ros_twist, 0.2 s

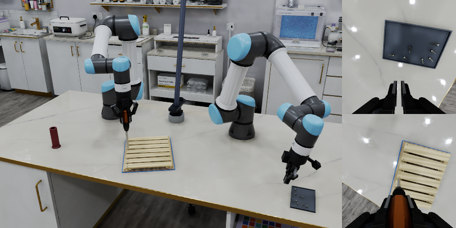R 490 -90 215, 1 2 -100, -62 78 0, 30. L 549 685 81, -7 -21 -97, 98 15 -10, 8. Camera 1807 642 905, -85 -32 -41, -34 94 -2

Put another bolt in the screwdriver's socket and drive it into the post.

right_twist: {linear: {x: 0.000, y: 0.000, z: 0.000}, angular: {x: 0.00, y: 0.00, z: 0.00}}
right_gripper: {position: 0.021}
left_twist: {linear: {x: 0.030, y: 0.149, z: -0.030}, angular: {x: 0.51, y: -0.31, z: -0.83}}
left_gripper: {position: 0.008}
